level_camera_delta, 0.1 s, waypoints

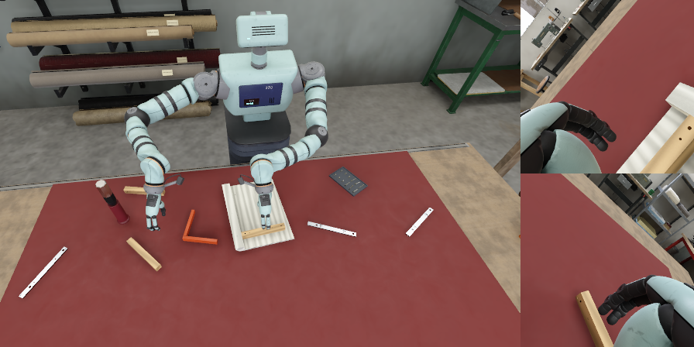R -342 854 533, 1 100 0, -22 1 -98, 45, tips 12 11 104, 20 68 106, 5 68 105. L 24 884 558, 3 100 -1, -19 2 98, 45, tips 13 -10 104, 20 -68 105, 6 -68 105. Base. Camera 981, 1 75 66, 100 -1 0

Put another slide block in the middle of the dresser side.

R470520440499534500501t500500500i500500500m500501500 L500500500500500500501t500500500i500500500m500500500 B500500500
